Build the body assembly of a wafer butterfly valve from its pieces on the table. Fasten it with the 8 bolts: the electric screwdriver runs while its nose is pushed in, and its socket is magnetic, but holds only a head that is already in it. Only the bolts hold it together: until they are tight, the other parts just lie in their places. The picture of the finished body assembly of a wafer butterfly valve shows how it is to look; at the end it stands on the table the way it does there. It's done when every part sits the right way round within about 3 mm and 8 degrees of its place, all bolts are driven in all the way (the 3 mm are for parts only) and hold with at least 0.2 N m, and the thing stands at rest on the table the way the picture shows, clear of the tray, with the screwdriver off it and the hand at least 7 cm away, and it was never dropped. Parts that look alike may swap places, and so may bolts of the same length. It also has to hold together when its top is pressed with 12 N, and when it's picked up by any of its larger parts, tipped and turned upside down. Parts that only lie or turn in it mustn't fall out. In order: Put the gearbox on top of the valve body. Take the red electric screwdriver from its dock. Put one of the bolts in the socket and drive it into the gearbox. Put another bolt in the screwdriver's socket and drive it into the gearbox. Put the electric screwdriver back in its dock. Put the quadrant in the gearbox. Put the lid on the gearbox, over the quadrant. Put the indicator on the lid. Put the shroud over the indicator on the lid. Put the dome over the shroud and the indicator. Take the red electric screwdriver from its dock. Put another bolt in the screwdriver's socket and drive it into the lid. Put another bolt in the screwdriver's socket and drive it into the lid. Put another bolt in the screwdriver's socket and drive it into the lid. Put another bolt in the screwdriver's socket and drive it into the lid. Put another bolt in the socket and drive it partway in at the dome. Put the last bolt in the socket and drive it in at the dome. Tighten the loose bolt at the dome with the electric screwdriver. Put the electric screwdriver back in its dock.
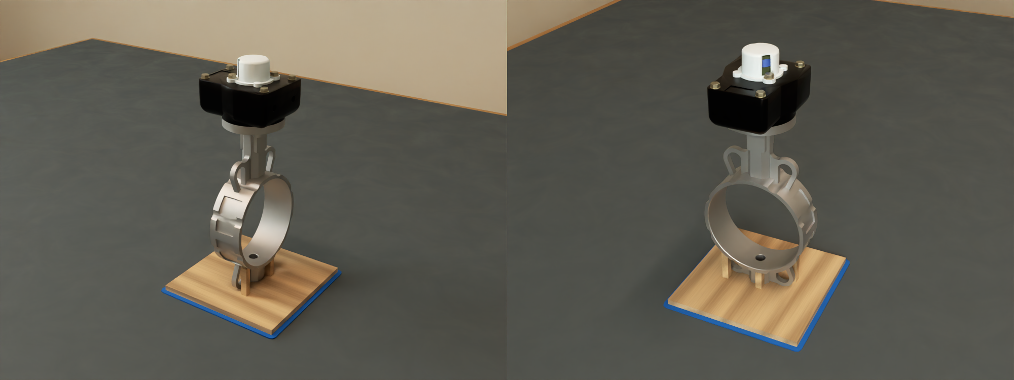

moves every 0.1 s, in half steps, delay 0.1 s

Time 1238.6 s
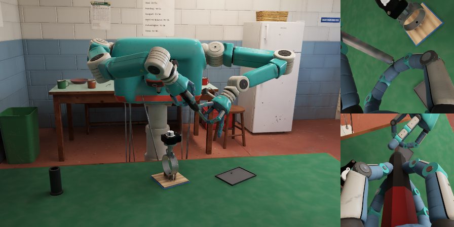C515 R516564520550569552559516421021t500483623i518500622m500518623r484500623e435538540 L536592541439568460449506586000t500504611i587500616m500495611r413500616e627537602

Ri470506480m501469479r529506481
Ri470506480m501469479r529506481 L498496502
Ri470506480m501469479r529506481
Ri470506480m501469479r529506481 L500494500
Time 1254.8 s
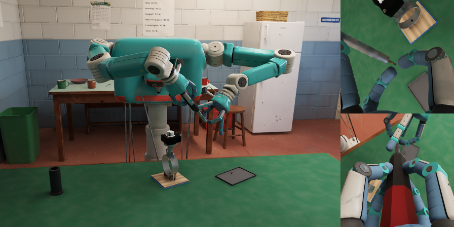C515 R516564520550569552542533415021t500483623i518500622m500518623r484500623e435538540 L537592542441571462448503585009t500511611i591500613m500489611r405500610e627536601

Ri471507481r529507481
Ri471507481r529507480
Ri471507481r529507480
Ri471507481r529507481
Ri471507481r529507481
Ri471507481r529507481
Ri471507481r529507480
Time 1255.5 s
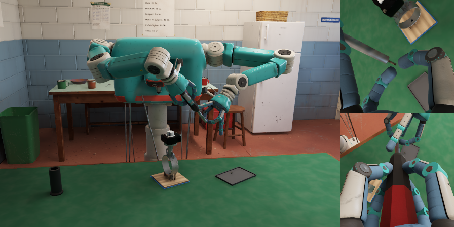C515 R516564520550569552542533415021t500483623i518500622m500518623r484500623e435538540 L537592542441571462448503585009t500511611i590500614m500489611r405500610e627536601

Ri471507481r529507480
Ri471507481r529507481
Ri471507481r529507481
Ri471507481r529507481
Ri471507481r529507480
Ri471507481r529507480
Ri471507481r529507481
Ri471507481r529507481
Ri471507481r529507481
Ri471507481r529507480
Ri471507481r529507480
Ri471507482r529507481
Ri471507481r529507481
Ri471507481r529507481
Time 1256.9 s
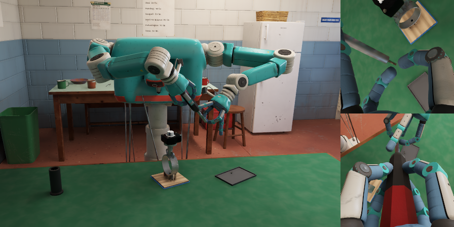C515 R516564520550569552542533415021t500483623i518500622m500518623r484500623e435538540 L537592542441571462448503585009t500511611i590500614m500489611r405500610e627536601

Ri471507481r529507481
Ri471507481r529507481
Ri471507481r529507481
Ri471507481r529507481
Ri471507481r529507481
Ri471507481r529507481
Ri471507481r529507481
Ri471507481r529507481
Ri471507481r529507481
Ri471507481r529507481
Ri471507481r529507481
Ri471507481r529507481
Ri471507481r529507481
Ri471507481r529507481
Ri471507481r529507481
Ri471507481r529507481
Ri471507481r529507481
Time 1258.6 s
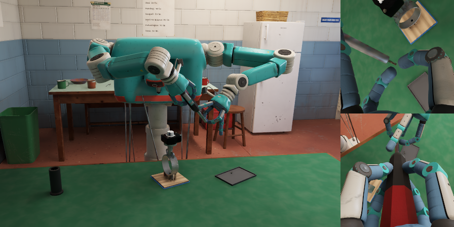C515 R516564520550569552542533415021t500483623i518500622m500518623r484500623e435538540 L537592542441571462448503585009t500511611i590500614m500489611r405500610e627536601

Ri471507481r529507481
Ri471507481r529507481
Ri471507481r529507481
R493490505495500505500i471507481r529507481 L506486511500498500500
R483484509486500513500i471507481r529507481 L516474524502498500500t500501500e510464523
R476480512477500520500i471507481r529507481e474468490 L523484526508490499500t500505500m500495500
R474478513474500525500i471507481r529507481 L524510518513478496500
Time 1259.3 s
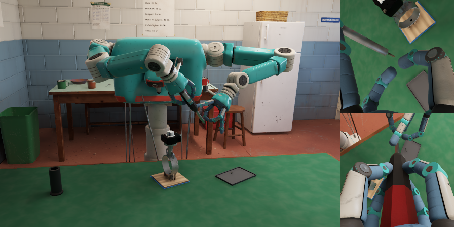C515 R515563521547573549541531414021t500483623i518500622m500518623r484500623e433537539 L538590544441571462447502585009t500511611i590500614m500489611r405500610e628532603

R474474513474500525500i471507481r529507481 L524530508517470495500
R472480513476500525500i471507481r529507481 L523542502519468495500
R472476511476500525500i471507481r529507481 L520538498519468493500
R474478513476500525500i471507481r529507481 L516534501519468493500
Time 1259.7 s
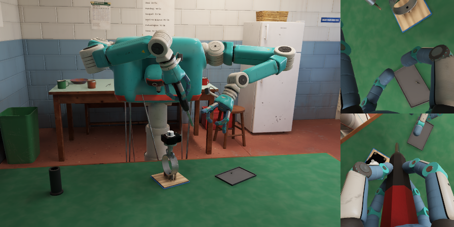C515 R508560523532589533536521409021t500483623i518500622m500518623r484500623e428529537 L544595546451578460432495573018t500516611i590500614m500484611r405500610e628533604

R474480515474500525500i471507481r529507481 L518534501519468493500
R476478514474498525500i471507481r529507481 L521538502519468493500
R474480513476500525500i471507481m500468478r529507481 L518538501519468493500
R474488513476500525500i471507481r529507481 L518540499519468495500
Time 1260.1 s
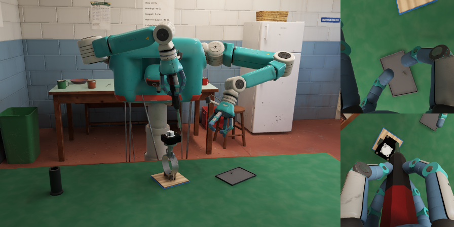C515 R502556525513598513533508406021t500483623i518500622m500518623r484500623e427519538 L549605546467587462414489551019t500516611i590500614m500484611r405500610e626541601

R482502511481500520500i471507481r529507481 L520540498519468495500
R493516505i471507481r529507481 L520538498519468493500
R498516502498500502500i471507481m501469479r529507481 L520538498519468493500
R498506502i471507481r529507481 L518540501519470493500
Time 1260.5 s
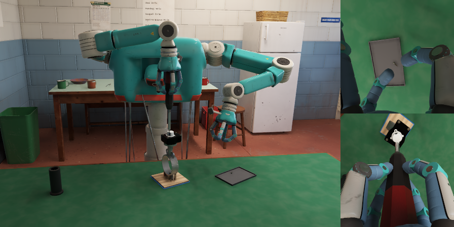C515 R498558526501600502532502405021t500483623i518500622m500518623r484500623e427518538 L553615545479593469405488527019t500516611i590500614m500484611r405500610e624547598

Ri471507481r529507481 L517540503519470493500
Ri471507481m501468478r529507481 L517540503519468495500
R500494502i471507481r529507481 L518540501519468495500
Ri471507481r529507481 L518540499519468493500
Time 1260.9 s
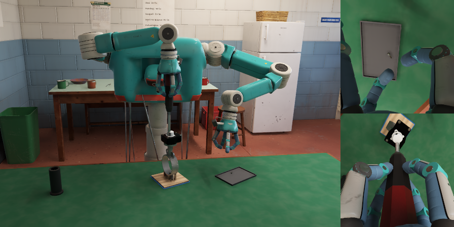C515 R498559526501600502532502405021t500483623i518500622m500518623r484500623e427518538 L557623545488597478401489505019t500516611i590500614m500484611r405500610e621552596

Ri471507481m501469479r529507481 L520538498519468493500
Ri471507481r529507481 L520538498519468493500
Ri471507481r529507481 L520542498517470495500
Ri471507481m501468478r529507481 L518548499517472495500
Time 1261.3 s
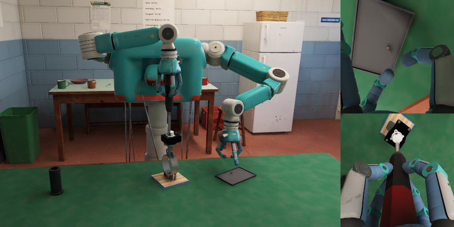C515 R498559526501600502532502405021t500483623i518500622m500518623r484500623e427518538 L561633545497600491402495480019t500516611i590500614m500484611r405500610e618557592

Ri471507481r529507481 L514548498513480496500
Ri471507481r529507481 L508544497506490497500
Ri471507481m501469479r529507481 L504530499
Ri471507481r529507481
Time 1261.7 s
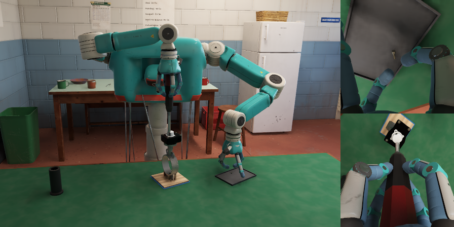C515 R498559526501600502532502405021t500483623i518500622m500518623r484500623e427518538 L564643544501600500406501466019t500516611i590500614m500484611r405500610e614563590

Ri471507481r529507481
Ri471507481m501468478r529507481 L498496500
Ri471507481r529507481
Ri471507481r529507481
Ri471507481m501469479r529507481
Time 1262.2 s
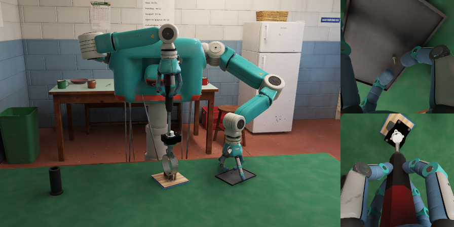C515 R498559526501600502532502405021t500483623i518500622m500518623r484500623e427518538 L564645544501600500406501465019t500516611i590500614m500484611r405500610e613564590

Ri471507481r529507481
Ri471507481r529507481
Ri471507481m501468478r529507481
Ri471507481r529507481
Ri471507481r529507481
Ri471507481m501469479r529507481
Ri471507481r529507481
Ri471507481r529507481
Ri471507481m501468478r529507481
Ri471507481m501468478r529507481
Ri471507481r529507481
Ri471507481m501469479r529507481
Ri471507481m501469479r529507481
Ri471507481r529507481
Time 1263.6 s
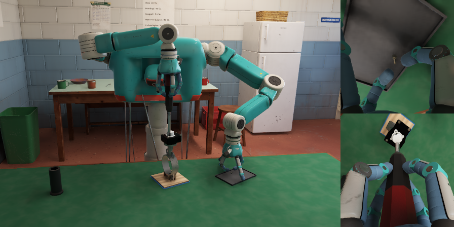C515 R498559526501600502532502405021t500483623i518500622m500518623r484500623e427518538 L564645544501600500406501466019t500516611i590500614m500484611r405500610e613564590

Ri471507481m501468478r529507481
Ri471507481m501468478r529507481
Ri471507481r529507481
Ri471507481m501469479r529507481
Ri471507481m501469479r529507481
Ri471507481r529507481
Ri471507481m501468478r529507481
Ri471507481m501468478r529507481
Ri471507481r529507481
Ri471507481m501469479r529507481
Ri471507481m501469479r529507481
Ri471507481r529507481
Ri471507481m501468478r529507481
Ri471507481m501468478r529507481
Ri471507481r529507481
Ri471507481m501469479r529507481
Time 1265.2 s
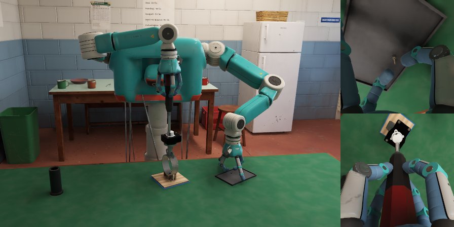C515 R498559526501600502532502405021t500483623i518500622m500518623r484500623e427518538 L564645544501600500406501466019t500516611i590500614m500484611r405500610e613564590

Ri471507481m501469479r529507481
Ri471507481r529507481
Ri471507481m501468478r529507481
Ri471507481m501468478r529507481
Ri471507481r529507481
Ri471507481m501469479r529507481
Ri471507481m501469479r529507481
Ri471507481r529507481
Ri471507481m501468478r529507481
Ri471507481m501468478r529507481
Ri471507481r529507481
Ri471507481m501469479r529507481
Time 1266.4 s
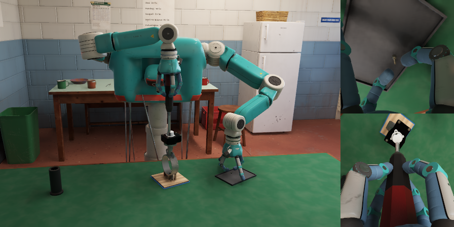C515 R498559526501600502532502405021t500483623i518500622m500518623r484500623e427518538 L564645544501600500406501466019t500516611i590500614m500484611r405500610e613564590

Ri471507481m501469479r529507481
Ri471507481r529507481
Ri471507481m501468478r529507481
Ri471507481m501468478r529507481
Ri471507481r529507481
Ri471507481m501469479r529507481
Ri471507481m501469479r529507481
Ri471507481r529507481
Ri471507481m501468478r529507481
Ri471507481m501468478r529507481
Ri471507481r529507481
Ri471507481m501469479r529507481
Ri471507481m501469479r529507481
Ri471507481r529507481
Ri471507481m501468478r529507481
Ri471507481m501468478r529507481
Ri471507481r529507481
Ri471507481m501469479r529507481
